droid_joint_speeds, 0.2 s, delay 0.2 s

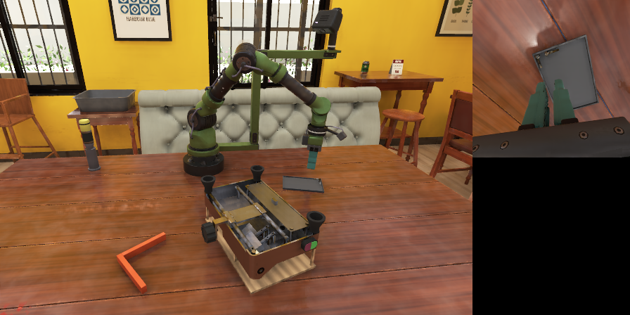R joints -39 37 39 99 -47 66 -173, 164 401 72, 2 -3 -100, 91 -42 3, 13. Camera 1075 -5 535, -90 12 -42, 13 99 1

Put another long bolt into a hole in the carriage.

[0.04, 0.04, 0.08, -0.01, -0.08, 0.01, 0.04, 0.86]
